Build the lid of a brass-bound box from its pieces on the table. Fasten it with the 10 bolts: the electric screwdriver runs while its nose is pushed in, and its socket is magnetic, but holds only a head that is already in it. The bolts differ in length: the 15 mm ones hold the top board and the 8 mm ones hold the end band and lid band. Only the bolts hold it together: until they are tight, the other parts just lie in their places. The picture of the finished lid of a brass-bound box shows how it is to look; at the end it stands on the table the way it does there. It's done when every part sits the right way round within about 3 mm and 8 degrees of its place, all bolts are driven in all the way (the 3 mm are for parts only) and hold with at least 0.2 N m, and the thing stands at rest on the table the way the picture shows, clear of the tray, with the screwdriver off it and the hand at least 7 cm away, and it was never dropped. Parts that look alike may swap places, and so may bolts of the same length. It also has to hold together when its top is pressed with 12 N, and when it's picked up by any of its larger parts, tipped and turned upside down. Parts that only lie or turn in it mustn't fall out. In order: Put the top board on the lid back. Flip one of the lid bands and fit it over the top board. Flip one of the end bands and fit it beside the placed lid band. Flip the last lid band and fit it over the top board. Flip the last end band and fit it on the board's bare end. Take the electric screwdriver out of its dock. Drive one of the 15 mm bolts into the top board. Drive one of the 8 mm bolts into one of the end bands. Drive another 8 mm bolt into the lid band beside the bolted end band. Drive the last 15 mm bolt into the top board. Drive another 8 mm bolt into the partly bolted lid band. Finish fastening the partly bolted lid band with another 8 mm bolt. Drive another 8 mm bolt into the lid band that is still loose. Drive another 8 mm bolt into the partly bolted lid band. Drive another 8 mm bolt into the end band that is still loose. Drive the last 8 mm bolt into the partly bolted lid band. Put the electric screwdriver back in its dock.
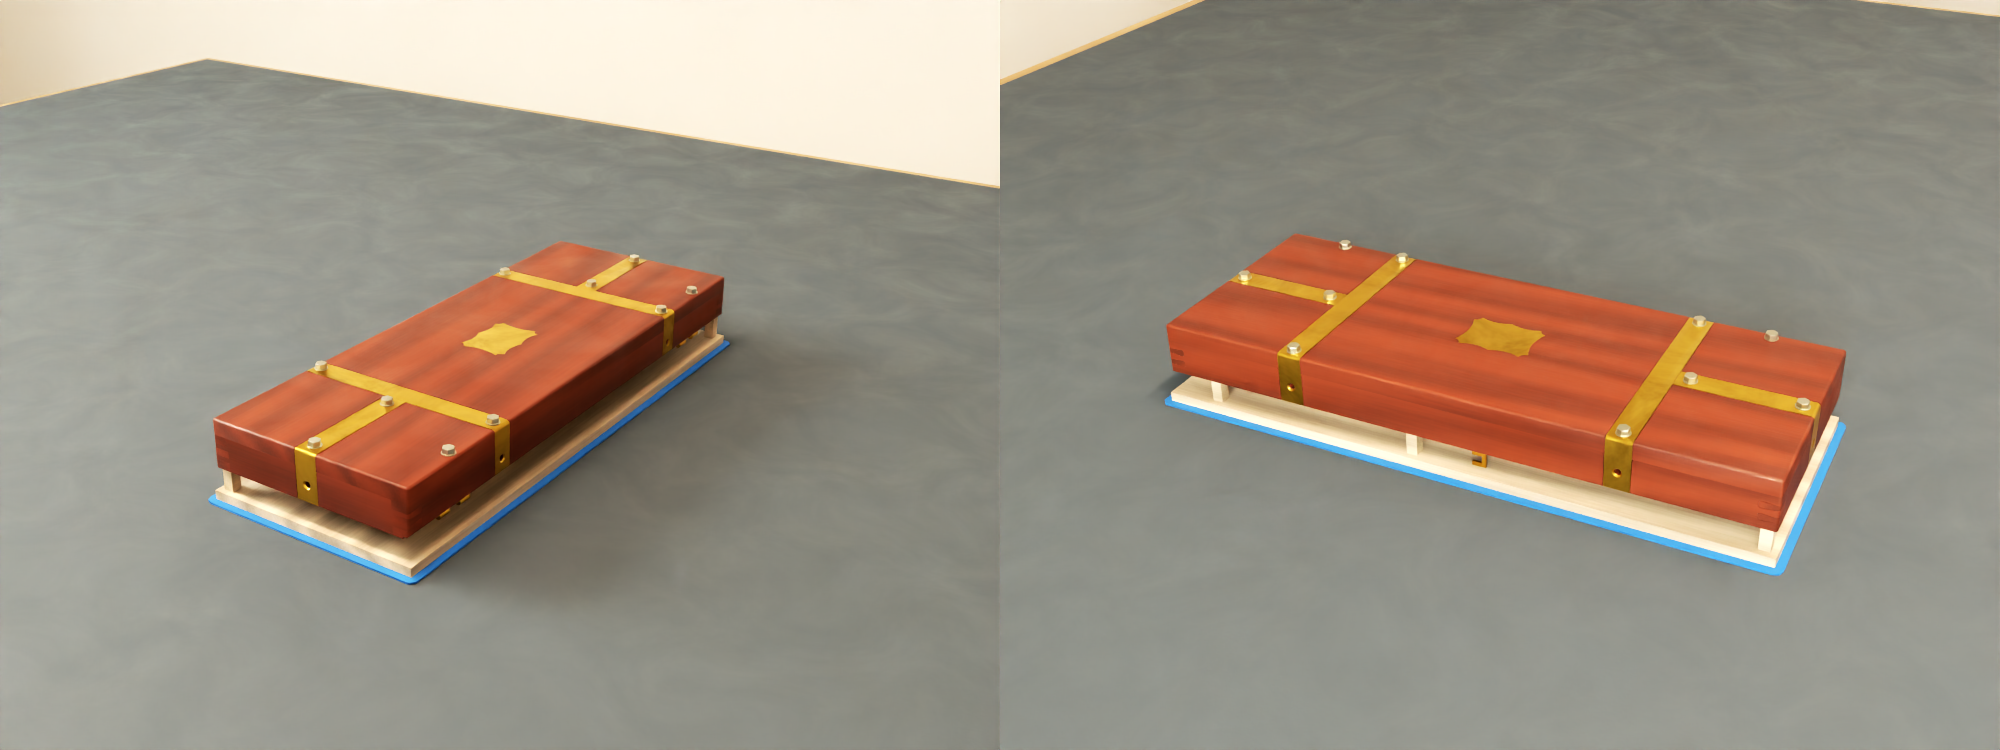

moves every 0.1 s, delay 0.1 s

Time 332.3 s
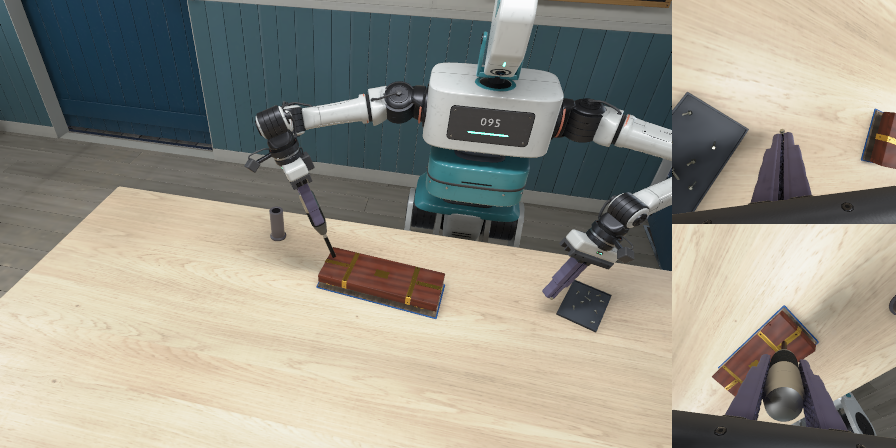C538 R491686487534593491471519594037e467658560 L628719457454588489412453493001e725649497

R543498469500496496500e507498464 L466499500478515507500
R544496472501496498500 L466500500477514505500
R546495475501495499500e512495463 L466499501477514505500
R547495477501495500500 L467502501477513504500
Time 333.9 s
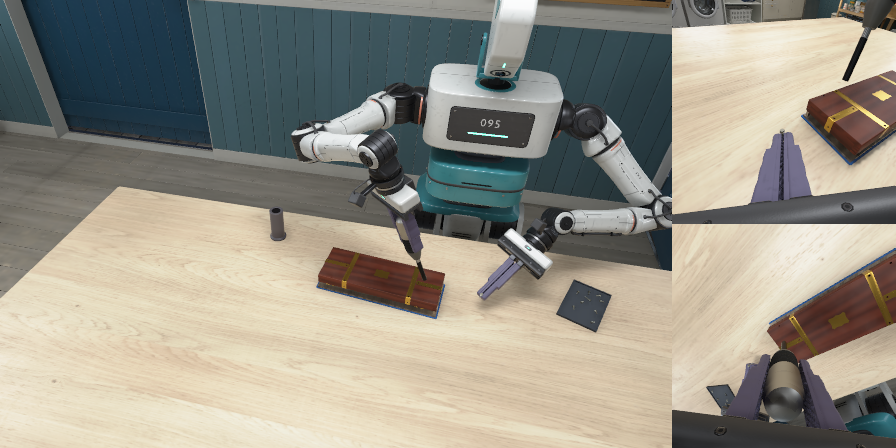C538 R545681460533594503453514587037e485649516 L589722458427550453437479575001e710698509

R525495495500498504500 L489505500489502500500e468539551
R537494494499497508500e526478477 L485505500486502500500e461535555
R546494494498497511500 L486505500486502500500e464525547
R548495495498498513500e541471474 L491504500490502499500e476513530
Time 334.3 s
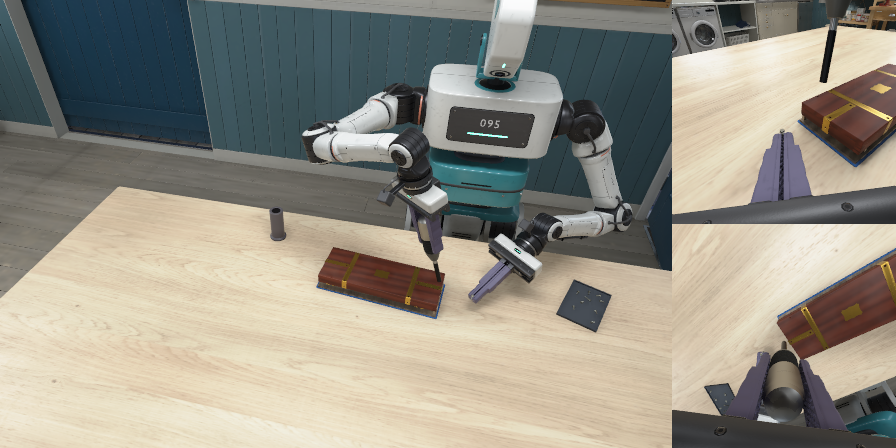C538 R557680458526597504449510586037e494643508 L584724458425541448440492580001e696715531

R543496497497498513500e542469479 L494502500494501499500
R535496498496498511500
R526497499497499508500
R517498500498500506500
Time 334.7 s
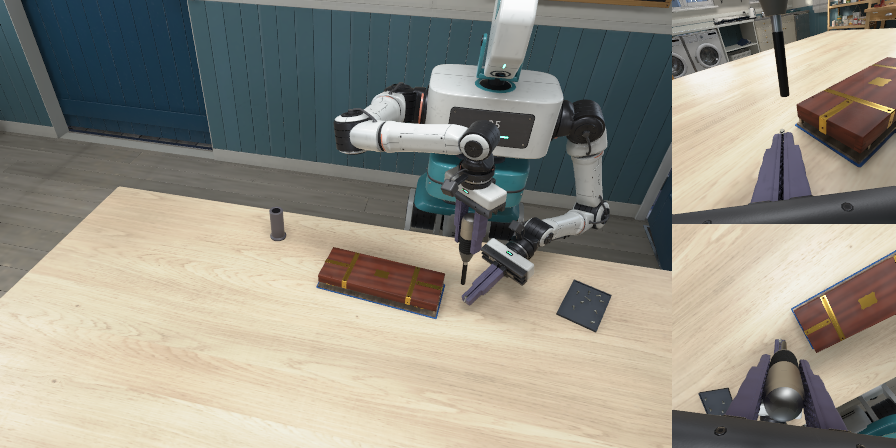C538 R576678456506600501445503584037e512632498 L581726458425537445441501581001e689719540

R509499500498500504500
R503498500
hold
R500499500
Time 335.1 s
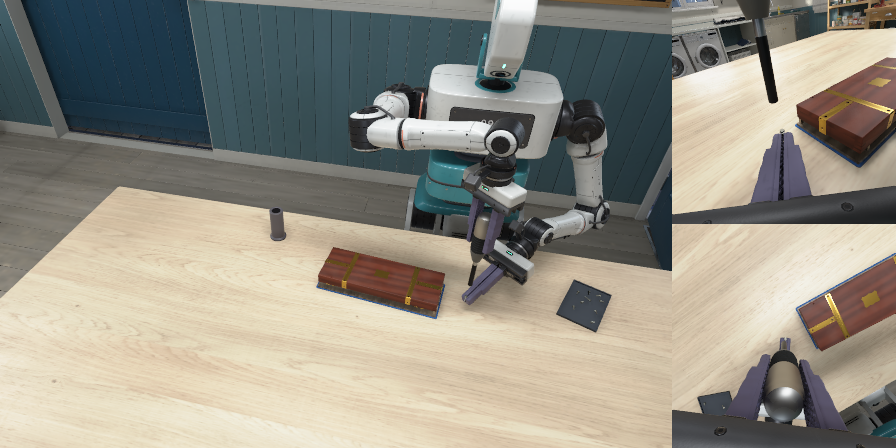C538 R581678456500600498445501583037e518629496 L581725458425537445442501581001e689719539

hold
hold
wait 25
L500498500
L501495500
